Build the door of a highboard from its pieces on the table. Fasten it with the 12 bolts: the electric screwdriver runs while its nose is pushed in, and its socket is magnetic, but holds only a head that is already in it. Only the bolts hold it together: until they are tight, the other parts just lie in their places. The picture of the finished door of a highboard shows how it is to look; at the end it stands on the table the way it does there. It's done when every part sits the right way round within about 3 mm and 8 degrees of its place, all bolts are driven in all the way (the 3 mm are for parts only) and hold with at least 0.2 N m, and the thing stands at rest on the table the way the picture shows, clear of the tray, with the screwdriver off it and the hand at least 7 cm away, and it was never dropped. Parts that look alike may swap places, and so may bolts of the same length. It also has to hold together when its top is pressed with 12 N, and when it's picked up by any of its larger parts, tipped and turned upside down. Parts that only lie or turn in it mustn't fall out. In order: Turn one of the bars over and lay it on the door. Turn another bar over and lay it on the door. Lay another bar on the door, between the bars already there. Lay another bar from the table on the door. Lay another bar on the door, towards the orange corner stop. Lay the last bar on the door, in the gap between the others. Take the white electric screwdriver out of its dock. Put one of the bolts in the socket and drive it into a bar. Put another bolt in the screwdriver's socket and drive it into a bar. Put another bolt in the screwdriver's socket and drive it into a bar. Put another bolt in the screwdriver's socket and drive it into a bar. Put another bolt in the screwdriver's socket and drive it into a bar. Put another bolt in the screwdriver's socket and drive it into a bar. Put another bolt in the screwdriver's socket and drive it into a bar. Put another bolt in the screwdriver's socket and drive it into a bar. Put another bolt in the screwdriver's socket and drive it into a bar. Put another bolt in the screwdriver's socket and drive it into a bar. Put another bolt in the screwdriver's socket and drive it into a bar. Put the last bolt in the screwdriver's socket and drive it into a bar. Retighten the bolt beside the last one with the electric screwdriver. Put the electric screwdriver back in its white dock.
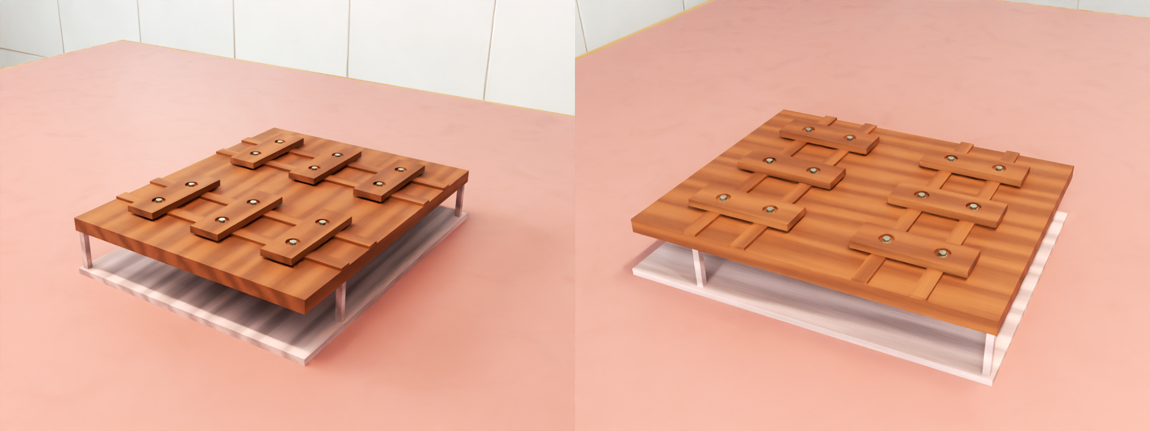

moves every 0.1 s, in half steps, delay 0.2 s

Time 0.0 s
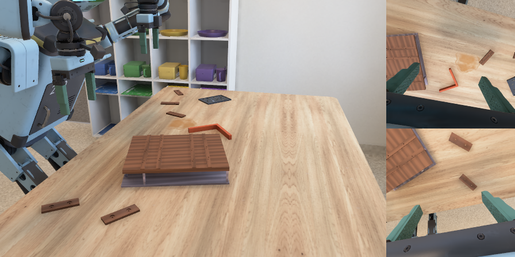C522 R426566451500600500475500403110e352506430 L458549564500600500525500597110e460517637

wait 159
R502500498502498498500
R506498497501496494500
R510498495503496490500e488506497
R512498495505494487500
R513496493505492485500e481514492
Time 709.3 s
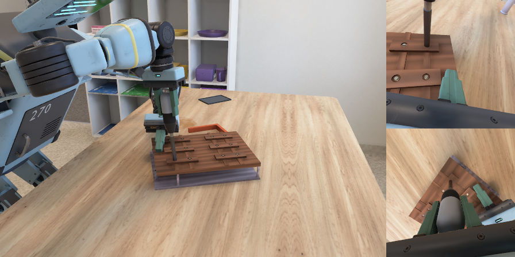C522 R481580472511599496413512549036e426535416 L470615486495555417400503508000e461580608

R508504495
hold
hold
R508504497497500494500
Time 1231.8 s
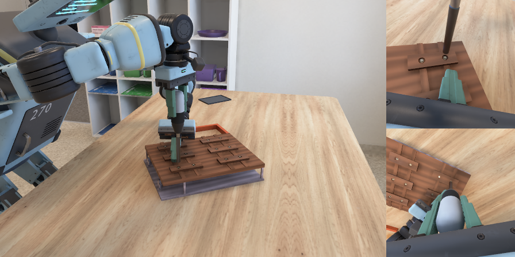C522 R488574459501600499443500418036e426537415 L484614468494560420400501508000e470562585

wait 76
R508498503
R519500506
R529502509
R533502511
R533502511
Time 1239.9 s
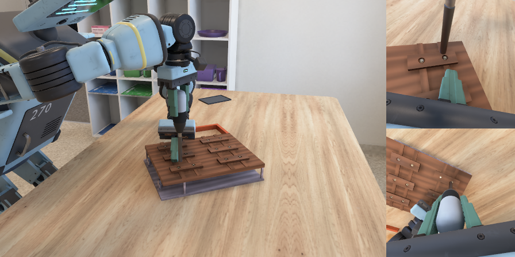C522 R490574460501600499443500418036e428537419 L484614468495560420400501508000e470562585

R531502511
R523504508
R511504505
R504506502
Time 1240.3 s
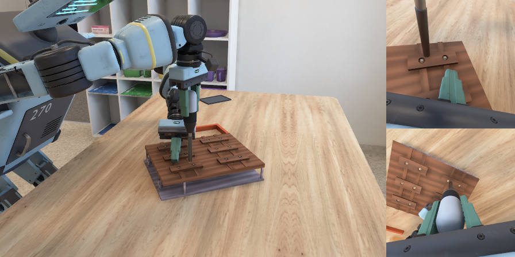C522 R497575462501600499443500418036e432537426 L484614468495560420400501508000e470562585

R502506500
hold
hold
hold
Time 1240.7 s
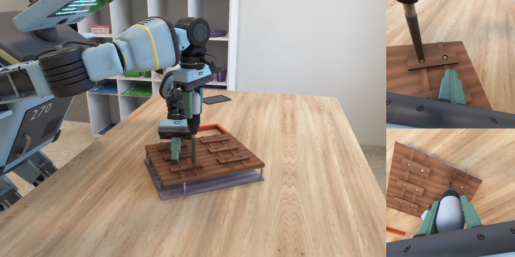C522 R498577462501600499443500418036e432538426 L484614468494560420400501508000e470562585

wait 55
R500500500
R500504500
R500504500
R500502500
R500502500
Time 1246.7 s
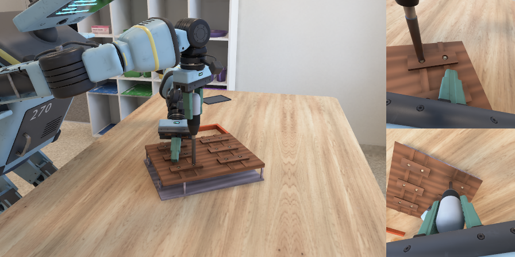C522 R498578462501600499443500418036e432539426 L484614468495560420400501508000e470562585

hold
hold
hold
hold
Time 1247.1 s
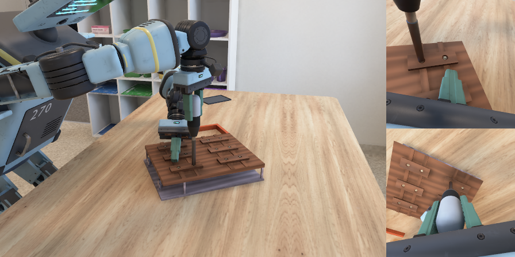C522 R498578462501600499443500418036e432539426 L484614468494560420400501508000e470562585

hold
hold
R500502500
R500508500
R500512500
R500516500
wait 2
